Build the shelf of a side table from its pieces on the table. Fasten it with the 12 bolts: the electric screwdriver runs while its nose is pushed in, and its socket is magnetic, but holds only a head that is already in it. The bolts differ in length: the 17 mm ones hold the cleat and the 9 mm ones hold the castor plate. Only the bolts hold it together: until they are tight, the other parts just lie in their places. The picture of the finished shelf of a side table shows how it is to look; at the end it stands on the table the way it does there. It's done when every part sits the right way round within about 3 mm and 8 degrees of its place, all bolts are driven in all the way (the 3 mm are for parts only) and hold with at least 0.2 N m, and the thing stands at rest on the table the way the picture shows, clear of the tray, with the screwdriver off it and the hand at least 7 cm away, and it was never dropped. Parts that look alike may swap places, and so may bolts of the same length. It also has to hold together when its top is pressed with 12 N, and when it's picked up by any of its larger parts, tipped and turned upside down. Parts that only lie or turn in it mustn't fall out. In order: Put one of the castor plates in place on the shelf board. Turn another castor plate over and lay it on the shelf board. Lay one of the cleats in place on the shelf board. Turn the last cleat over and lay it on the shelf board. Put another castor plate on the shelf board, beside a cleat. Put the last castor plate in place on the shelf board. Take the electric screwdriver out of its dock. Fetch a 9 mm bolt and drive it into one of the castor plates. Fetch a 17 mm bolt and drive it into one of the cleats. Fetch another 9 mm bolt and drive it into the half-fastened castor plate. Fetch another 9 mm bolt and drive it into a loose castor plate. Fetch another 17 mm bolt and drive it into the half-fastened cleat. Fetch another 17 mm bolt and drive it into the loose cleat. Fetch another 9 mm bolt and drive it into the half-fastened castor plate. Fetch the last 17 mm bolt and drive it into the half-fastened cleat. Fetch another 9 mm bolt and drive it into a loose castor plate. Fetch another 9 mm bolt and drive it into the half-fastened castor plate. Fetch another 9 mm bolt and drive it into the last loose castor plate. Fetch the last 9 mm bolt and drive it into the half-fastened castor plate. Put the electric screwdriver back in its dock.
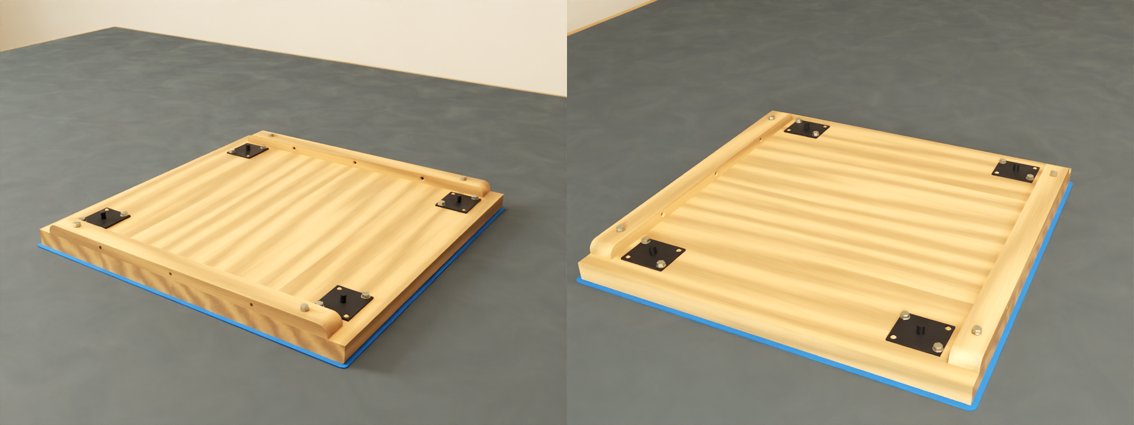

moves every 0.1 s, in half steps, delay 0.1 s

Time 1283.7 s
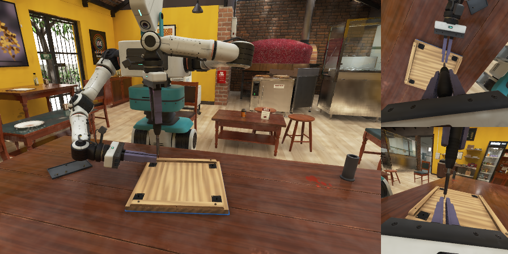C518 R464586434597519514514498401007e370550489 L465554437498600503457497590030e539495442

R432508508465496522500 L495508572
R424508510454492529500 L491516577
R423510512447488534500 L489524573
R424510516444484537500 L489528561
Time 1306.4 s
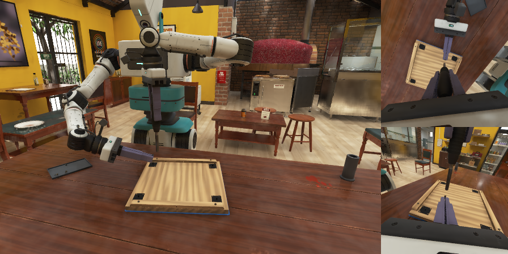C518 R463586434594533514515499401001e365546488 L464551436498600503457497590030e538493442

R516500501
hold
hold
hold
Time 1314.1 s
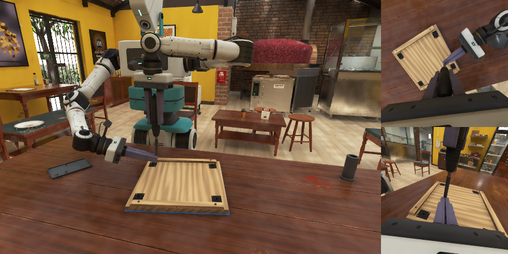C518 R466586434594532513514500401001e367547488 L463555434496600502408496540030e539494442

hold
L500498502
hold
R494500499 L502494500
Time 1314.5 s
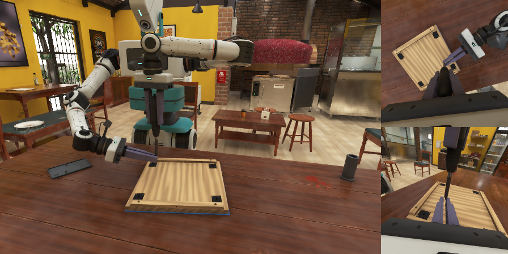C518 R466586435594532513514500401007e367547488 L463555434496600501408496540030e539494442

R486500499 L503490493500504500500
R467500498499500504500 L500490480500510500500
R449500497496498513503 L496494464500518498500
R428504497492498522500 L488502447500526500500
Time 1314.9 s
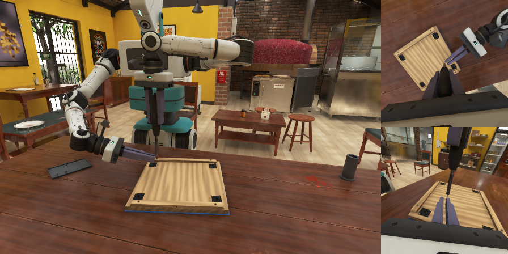C518 R463586434593533513514499401007e365546488 L463554432496600501410496543030e539494442

R414508495487498531500 L482510432498534500500
R404510497485498539500 L478516423498540500500
R400510498485498543500 L475520417498542500500
R396512498486496545500 L475522415498542500500
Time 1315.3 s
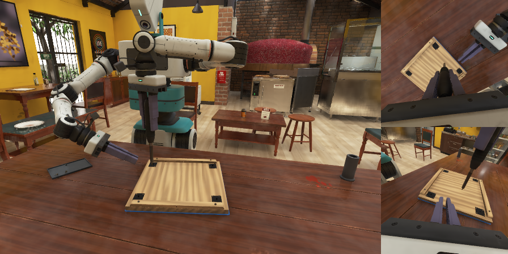C518 R445588434583555510516494402010e352537490 L460556419497600503424496564030e532495440

R394512497484494548500 L477520417498542500500
R392510499484494548500 L481522426498538500500
R391506501486492547500e467438506 L487526441498530500500
R391504501488492549500 L491528459498522500500
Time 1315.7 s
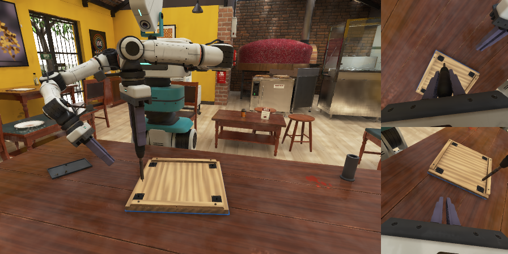C518 R422592434558581504522488403010e341524492 L456562401498600504447496585030e520498437

R392502499488494549500 L493524473498514500500
R390500497490492548500 L494518487498506500500
R389500496490492548500 L495512497
R389504496490492548500
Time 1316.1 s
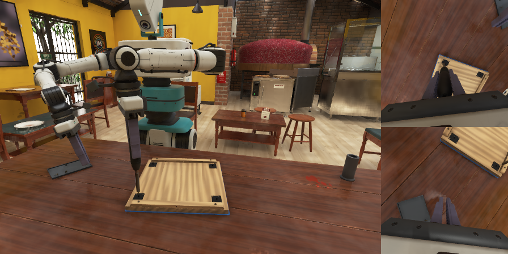C518 R398594434525597498532490406010e336513493 L454567395499600503457496590030e515500437

R394508499492492548500 L500500500
R406512499494494544500
R422514498496494535500
R445518498498496525500 L500496500
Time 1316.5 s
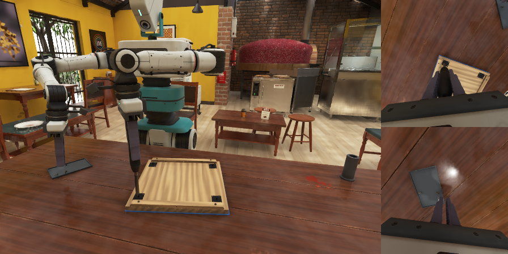C518 R374597433490599492540496408010e335508494 L454569395498600503457497590030e515501437

R465524500499498514500
R484522503499498508500
R498516502
hold
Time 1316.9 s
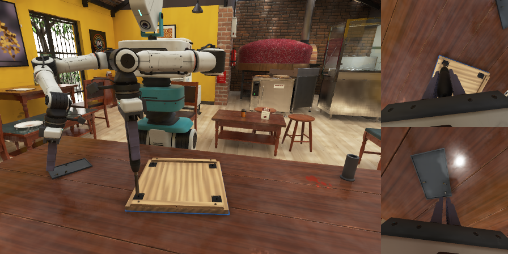C518 R365602433477597490542501409010e335509493 L454568395499600503457497590030e515501437

hold
hold
hold
hold
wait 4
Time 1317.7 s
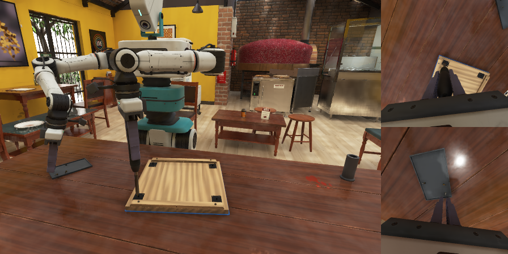C518 R366603433477597490542501409010e336510493 L454568395498600503457497590030e515501437

hold
hold
hold
hold
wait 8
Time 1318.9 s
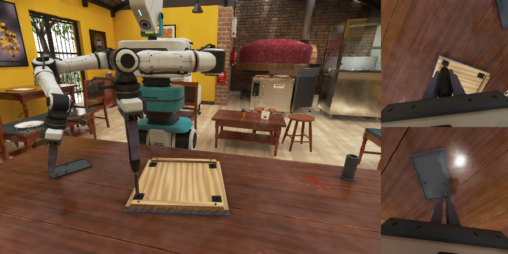C518 R366603433477597490542501409010e336510493 L454568395498600503457497590030e515501437

hold
hold
hold
hold
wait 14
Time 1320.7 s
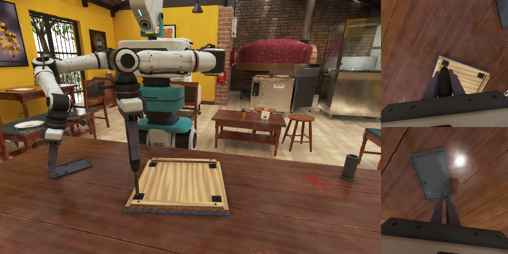C518 R366603433477597490542501409010e336510493 L454568395498600503457497590030e515501437

hold
hold
hold
hold
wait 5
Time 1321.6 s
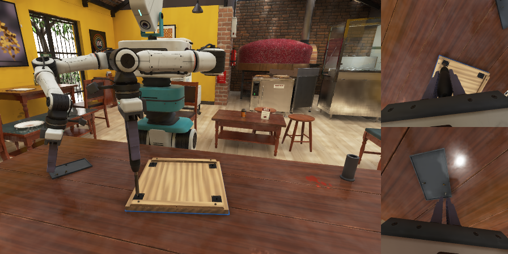C518 R366603433477597490542501409010e336510493 L454568395498600503457497590030e515501437

hold
hold
hold
hold
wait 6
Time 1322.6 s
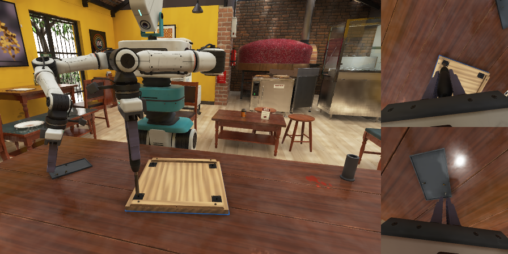C518 R366603433477597490542501409010e336510493 L454568395498600503457497590030e515501437

hold
hold
hold
hold
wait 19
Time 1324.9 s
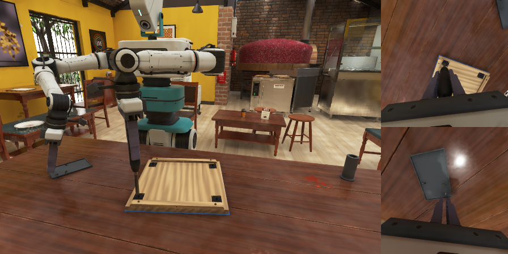C518 R366603433477597490542501409010e336510493 L454568395498600503457497590030e515501437

hold
hold
hold
hold
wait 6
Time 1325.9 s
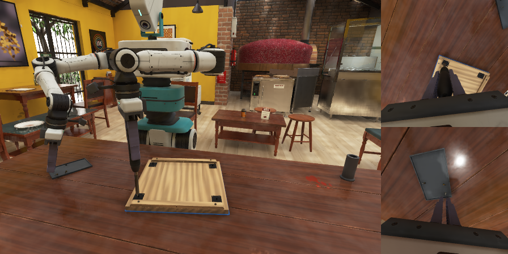C518 R366603433477597490542501409010e336510493 L454568395498600503457497590030e515501437

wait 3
R502504502498502500500 L496500499
R507508503 L493502495
R507512505500502500500 L491504494
R507514505 L488504492
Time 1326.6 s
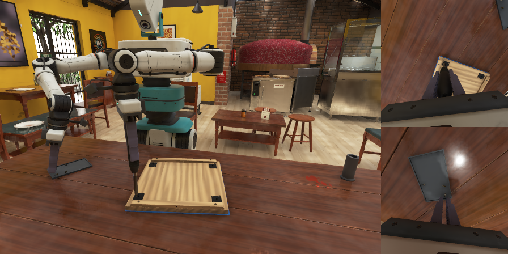C518 R367604434477597490541500409010e336510493 L453569394499600503457497590030e514501437

R504514501500502500500 L491502494
R502514500 L495504497
R500510500 L498504498
R498504500500500500497 L500504500
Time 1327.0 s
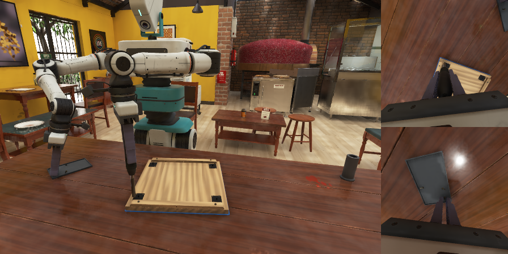C518 R368607434477597490540500408010e337512492 L451570393499600503457497590030e511501437

L500502500
L500502500
L498502500
L498502500
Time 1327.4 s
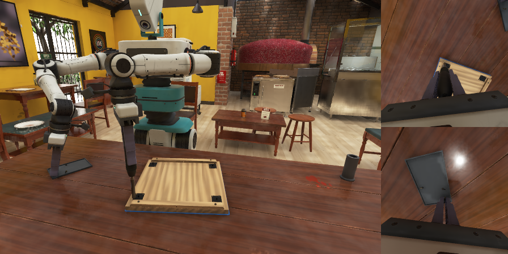C518 R367607434477597490540500408006e337512492 L451571393498600503457497590030e511502437

R500500500500500500497
hold
L500498500
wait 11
R500500502 L500502500
R503500504 L500504500
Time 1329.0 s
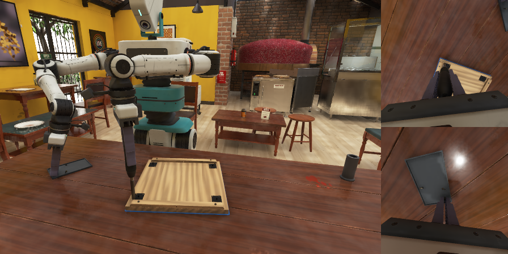C518 R367608434477597490540500408006e337512492 L451572393499600503457497590030e510502437

R507500507
R510500510e500492498 L500502500
R510498510
R510498508 L502502500
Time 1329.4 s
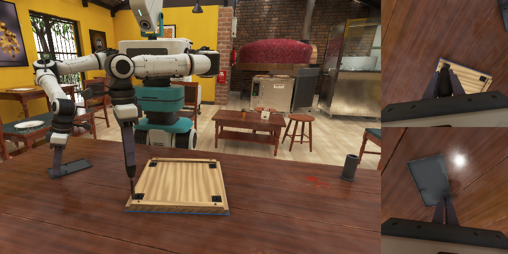C518 R369607435477597490540500408006e337511492 L451572393499600503457497590030e510502437

R507498505 L504502501
R502500502500500500504 L503502504
L501502504
L499502504
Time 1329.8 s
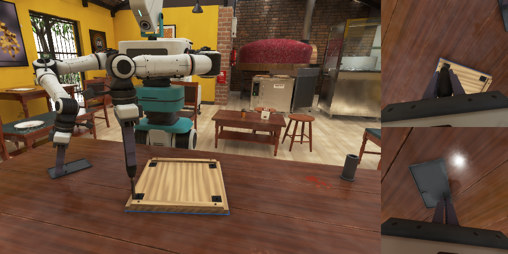C518 R370607436477597490540500408006e337511492 L451572393498600503457497590030e511502437

R500500500 L496500501
L496500499
L499500496
hold
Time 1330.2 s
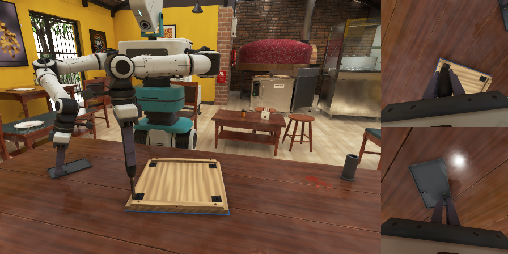C518 R370607436477597490540500408010e337511492 L451572393499600503457497590030e510502437

R500494500 L502504500
R500488500502500498503 L500506502
R496484499504500489500 L500510500
R489484496509500480500 L500514500
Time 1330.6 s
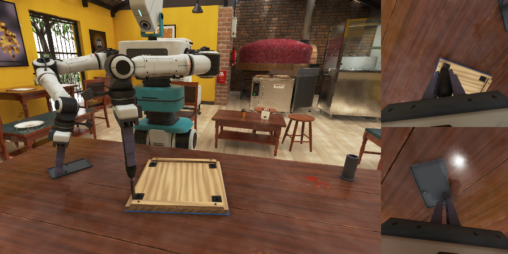C518 R370606437478597490540500408010e336511492 L451572393499600503457497590030e510503437

R489488496509500480497
R493494497507500482500 L500512500
R498498498504500489500
hold
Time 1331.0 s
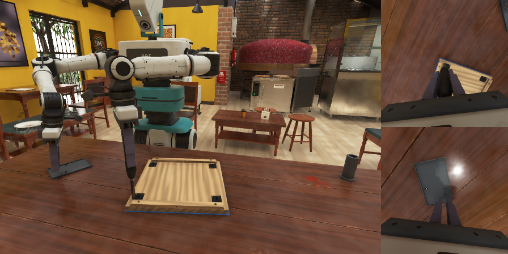C518 R368602436491600496540500409009e333510496 L451573393499600503457497590030e510503437

L500512500
L498512498
hold
L500512500
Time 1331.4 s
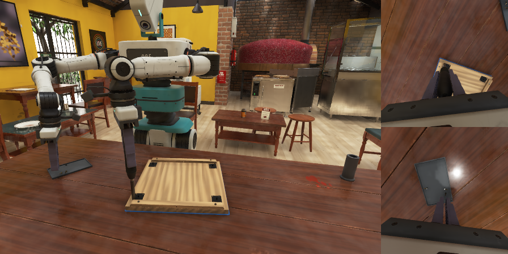C518 R368602436493600497540500408007e333510496 L451573393499600503457497590030e510503437

hold
hold
hold
hold
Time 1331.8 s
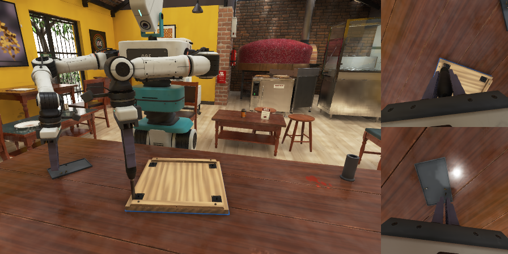C518 R368602436493600497540500408007e333510496 L451573393499600503457497590030e510503437

hold
hold
hold
hold
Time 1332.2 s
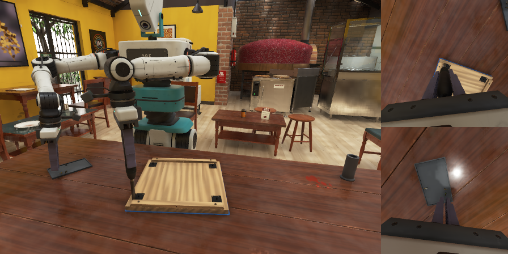C518 R368602436493600497540500408007e333510496 L451573393499600503457497590030e510503437

L502510498
L502510500
L502510500
L502510500
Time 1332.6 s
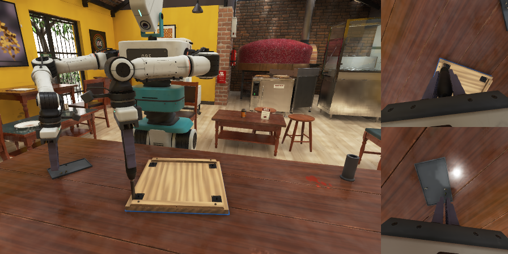C518 R368602436493600497540500408007e333510496 L451574393499600503457497590030e510503437

hold
L502512500
L500512500
hold
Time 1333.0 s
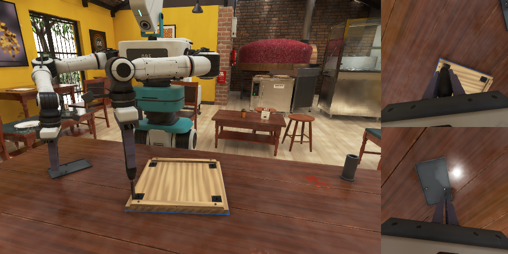C518 R368602436493600497540500408007e333510496 L451574393498600503457497590030e510503437

hold
L500510498
hold
hold
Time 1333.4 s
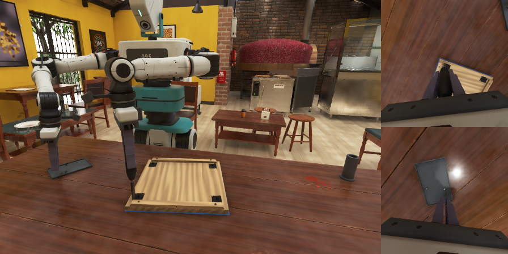C518 R368602436493600497540500408007e333510496 L451574393499600503457497590030e510503437

hold
hold
hold
hold
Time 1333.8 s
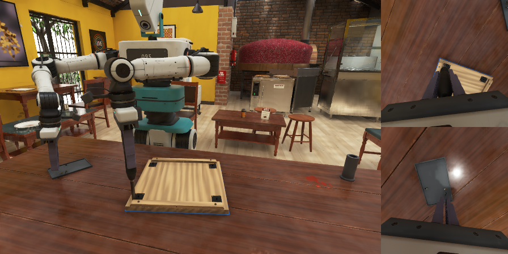C518 R368602436493600497540500408007e333510496 L451574393499600503457497590030e510504437

hold
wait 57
R502504500 L500504498
R504510499 L502496498
R506514499 L502484502
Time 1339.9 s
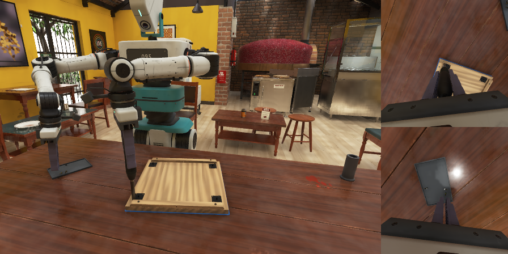C518 R368603436493600497540500408007e333510496 L451574393499600503457496590030e510503437

R506516501 L505470507
R504514501 L509452519
R500512502 L514448532
R500512500 L522452545
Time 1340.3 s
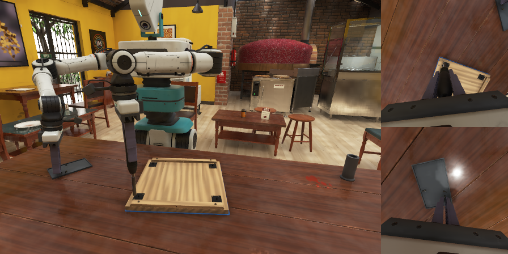C518 R370606436493600497540500408007e334511495 L452568395498600503457497590030e513501437

R502510498 L531454557
R500506500 L533452569
R498502500500500500493 L532452576e557474514
L532452576
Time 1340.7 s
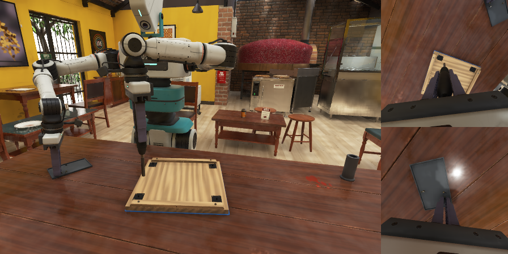C518 R370608436493600497540500408007e334512495 L458557407498600502457497590030e526496438

L534454573
L533452571
L533454569
L527464562
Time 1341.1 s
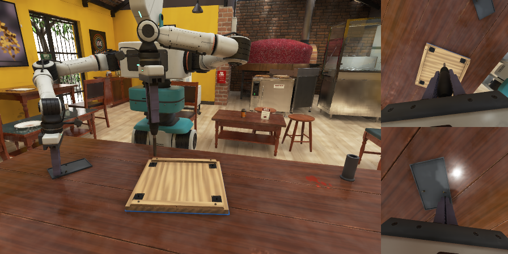C518 R369608436493600497540500408001e334513495 L466547424498600502457497590030e537491442

L520480555
L511494539
L506506523
L504512509
